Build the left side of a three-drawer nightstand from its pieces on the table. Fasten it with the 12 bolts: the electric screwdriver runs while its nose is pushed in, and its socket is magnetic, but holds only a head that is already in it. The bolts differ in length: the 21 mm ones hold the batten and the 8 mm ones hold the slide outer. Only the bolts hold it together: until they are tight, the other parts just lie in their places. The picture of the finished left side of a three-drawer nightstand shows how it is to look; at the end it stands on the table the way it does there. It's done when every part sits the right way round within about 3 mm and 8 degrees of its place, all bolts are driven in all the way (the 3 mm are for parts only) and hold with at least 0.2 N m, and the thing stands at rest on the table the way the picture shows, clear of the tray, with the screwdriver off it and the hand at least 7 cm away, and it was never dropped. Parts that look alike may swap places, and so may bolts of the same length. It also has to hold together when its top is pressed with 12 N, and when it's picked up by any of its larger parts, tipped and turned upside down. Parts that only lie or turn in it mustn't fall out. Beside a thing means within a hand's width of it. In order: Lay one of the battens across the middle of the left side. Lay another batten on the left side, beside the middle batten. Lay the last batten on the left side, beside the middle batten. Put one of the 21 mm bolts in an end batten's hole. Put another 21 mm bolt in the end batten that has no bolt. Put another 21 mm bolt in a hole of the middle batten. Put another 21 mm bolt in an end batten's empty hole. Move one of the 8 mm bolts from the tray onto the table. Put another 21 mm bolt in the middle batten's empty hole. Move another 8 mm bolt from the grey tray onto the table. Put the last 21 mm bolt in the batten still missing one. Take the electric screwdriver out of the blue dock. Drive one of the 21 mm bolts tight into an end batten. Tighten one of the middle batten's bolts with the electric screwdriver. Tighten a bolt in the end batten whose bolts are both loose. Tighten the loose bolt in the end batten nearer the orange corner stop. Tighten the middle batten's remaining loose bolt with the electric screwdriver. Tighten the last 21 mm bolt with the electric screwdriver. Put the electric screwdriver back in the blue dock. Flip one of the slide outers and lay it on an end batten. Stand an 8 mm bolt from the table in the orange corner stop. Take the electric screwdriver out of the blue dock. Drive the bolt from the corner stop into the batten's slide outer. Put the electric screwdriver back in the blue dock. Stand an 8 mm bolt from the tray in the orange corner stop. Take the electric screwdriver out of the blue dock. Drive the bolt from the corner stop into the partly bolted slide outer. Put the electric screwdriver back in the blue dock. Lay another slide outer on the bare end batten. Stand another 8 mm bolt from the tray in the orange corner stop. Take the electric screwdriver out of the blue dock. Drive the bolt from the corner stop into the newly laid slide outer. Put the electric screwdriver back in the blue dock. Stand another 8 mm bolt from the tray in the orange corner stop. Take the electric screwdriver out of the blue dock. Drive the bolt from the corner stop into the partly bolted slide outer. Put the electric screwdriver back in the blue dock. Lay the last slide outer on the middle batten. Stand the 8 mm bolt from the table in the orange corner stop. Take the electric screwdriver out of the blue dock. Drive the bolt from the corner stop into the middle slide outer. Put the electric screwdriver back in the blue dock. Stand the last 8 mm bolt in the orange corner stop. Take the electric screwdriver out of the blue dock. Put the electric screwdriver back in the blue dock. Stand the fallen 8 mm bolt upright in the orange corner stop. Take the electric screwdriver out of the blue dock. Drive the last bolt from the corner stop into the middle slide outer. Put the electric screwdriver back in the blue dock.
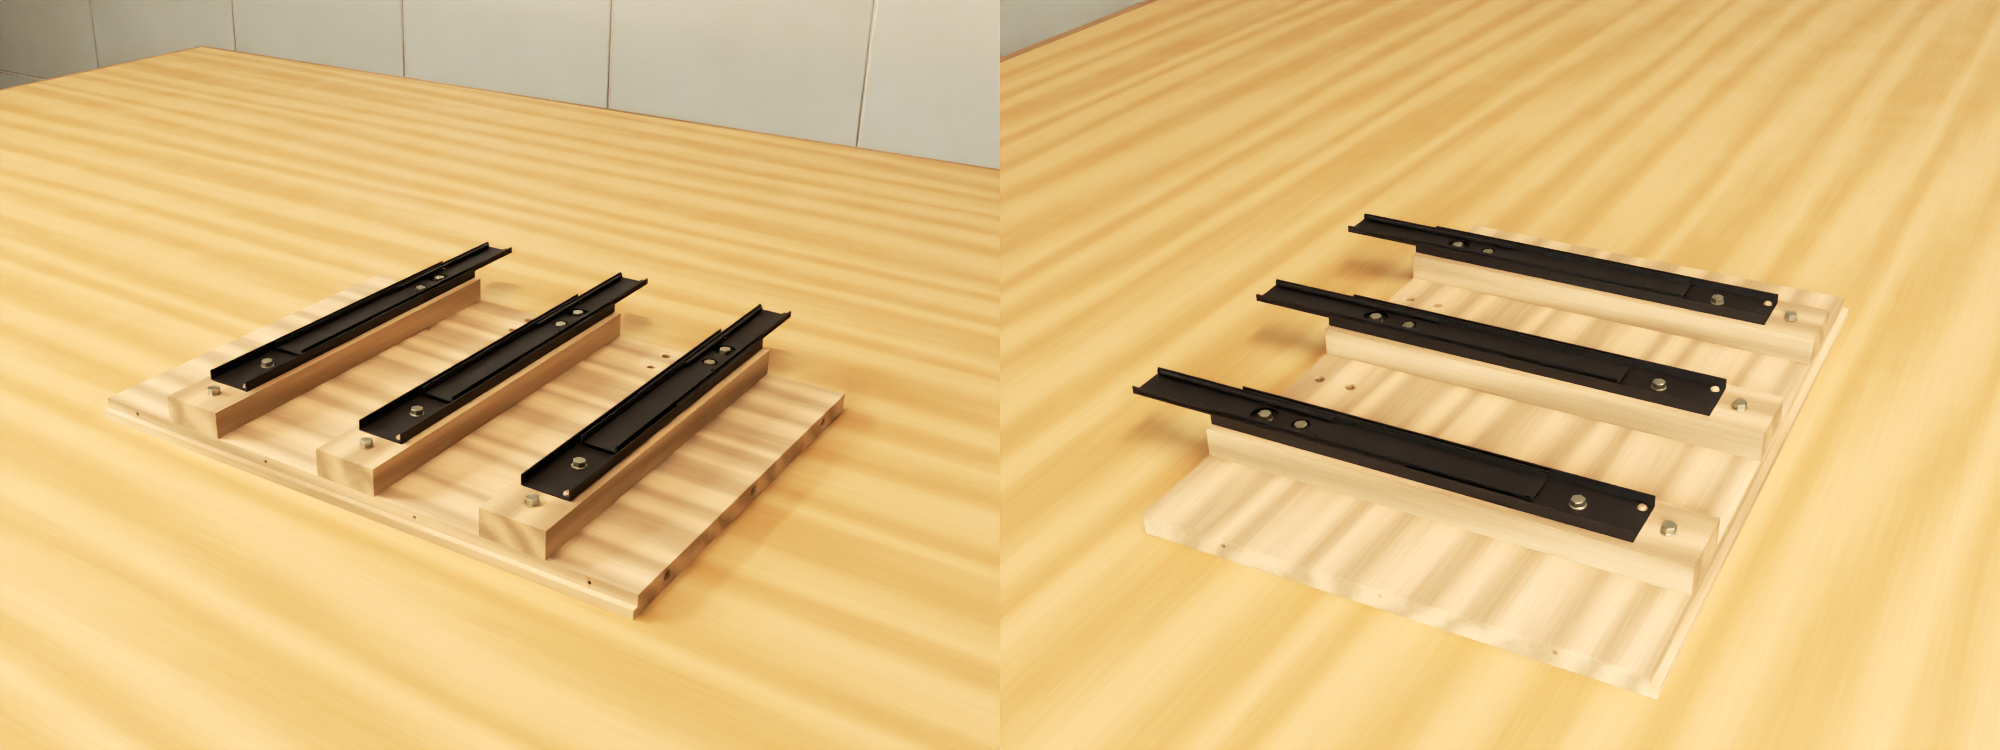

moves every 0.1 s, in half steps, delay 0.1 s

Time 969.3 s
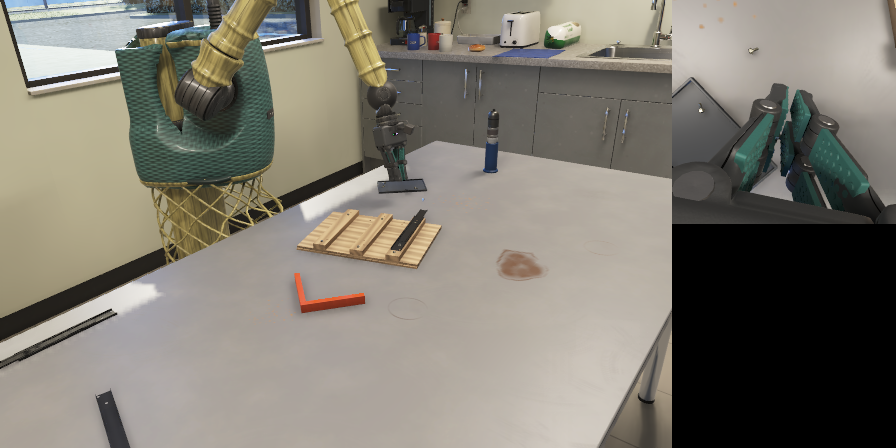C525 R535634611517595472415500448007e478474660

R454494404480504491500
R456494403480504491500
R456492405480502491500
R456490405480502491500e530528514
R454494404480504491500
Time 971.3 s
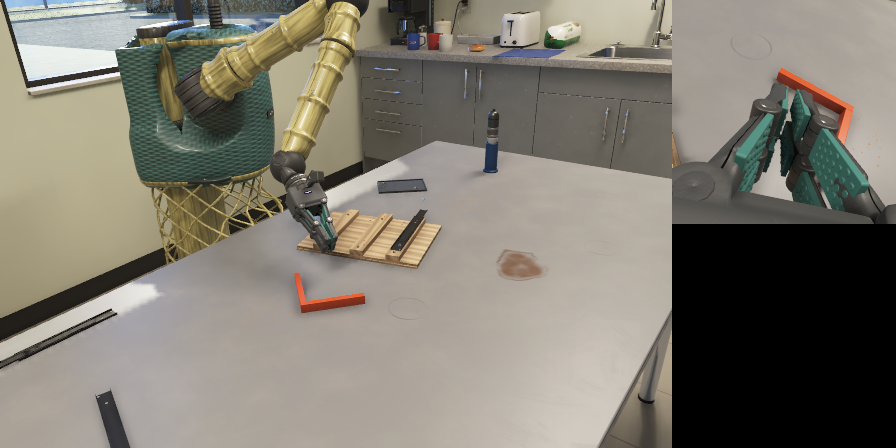C525 R484632507538546420410500457007e508521618

R458510421478504491500e503574425
R468510432481502493500
R470510444483502492500
R474510461487502494500e496544458
R484508476491502495500
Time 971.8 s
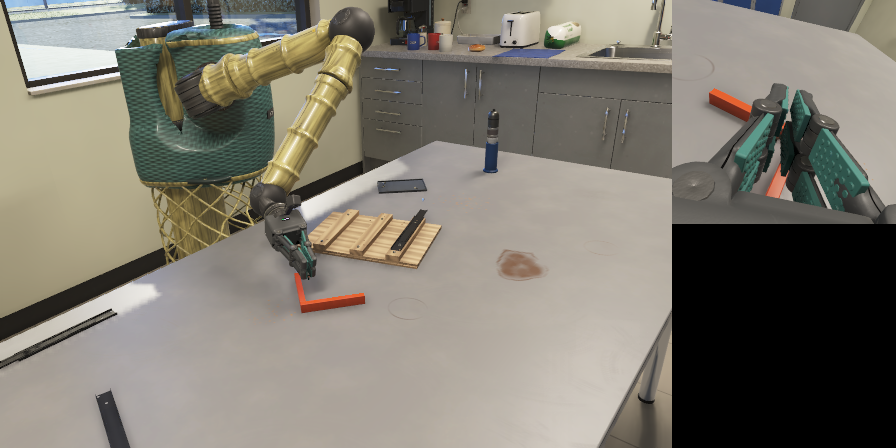C525 R474635488539528413409500459007e508536602

R492504489
R497502496498500500500
R500500500498500500500
hold
R500498502
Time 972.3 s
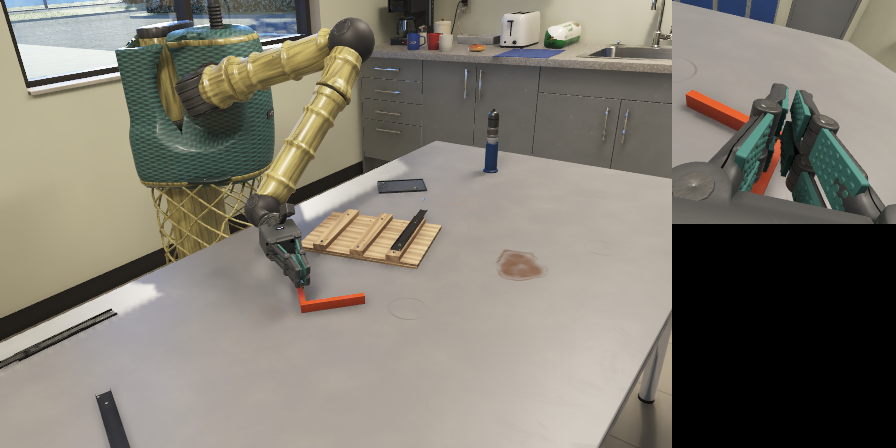C525 R472636485539525411409500459007e508539600

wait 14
R500500500
R502502498
R503504495
R503504495
R503504495
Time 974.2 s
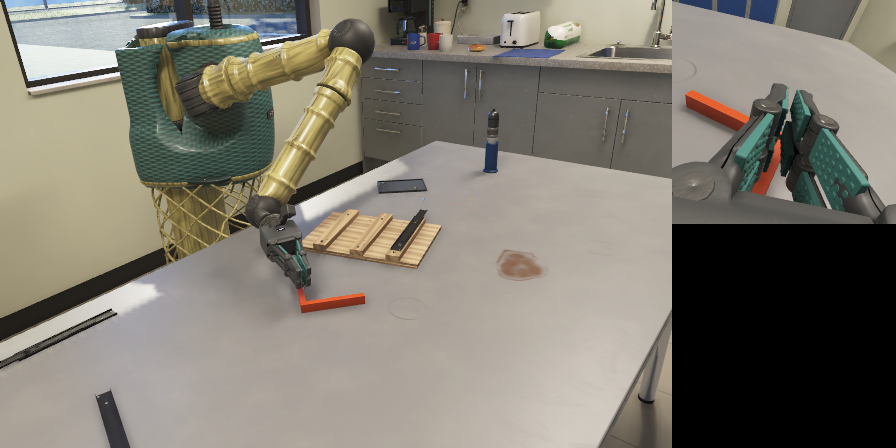C525 R473637484539525411409500459007e508540600

R503504493
R505504491
R505504491
R503504492
R503504493
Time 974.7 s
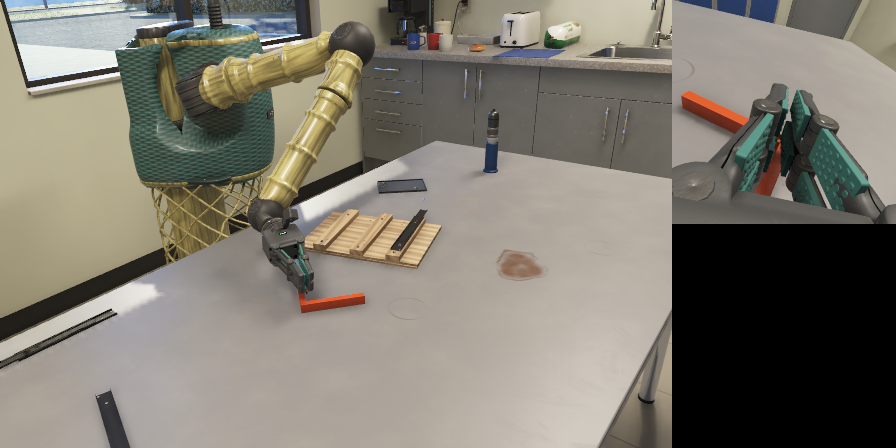C525 R474639482539525411409500459007e508542599

R503504495
R504504499
R502506500e497502496
R500506500
R500506500
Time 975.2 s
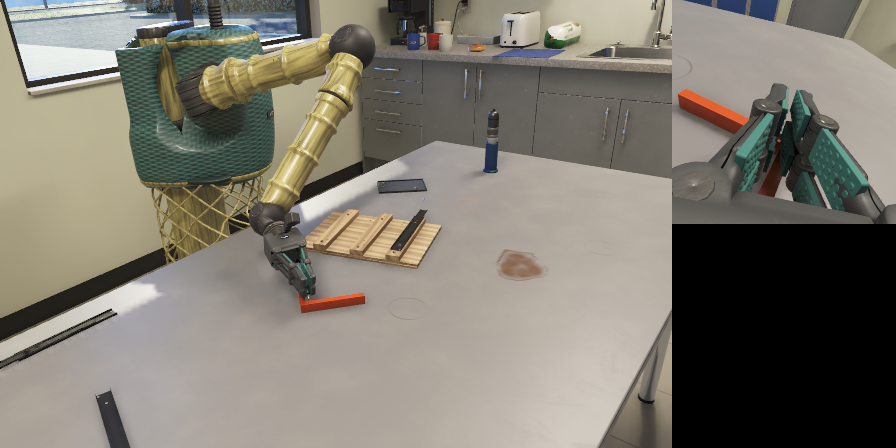C525 R475640481539524411409500459007e508543598

hold
R500502502
R500502502
R500502502
R500502502
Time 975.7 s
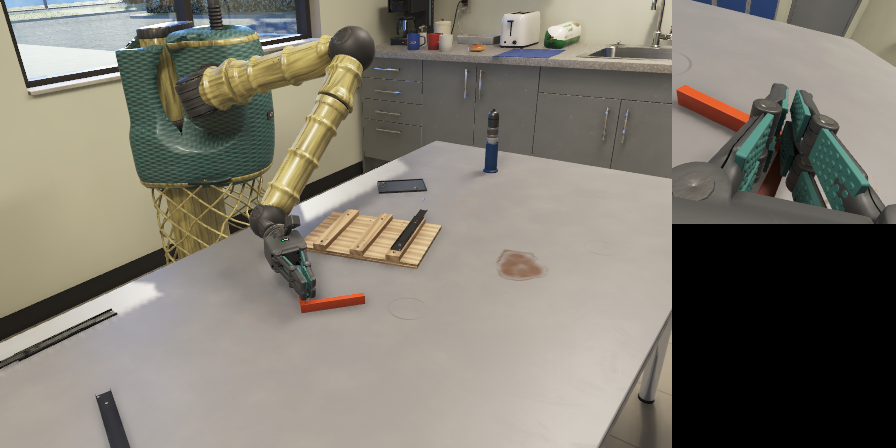C525 R475642481539524411409500459007e508544598

R498502502
R498502500
R498504500
R500498500
hold
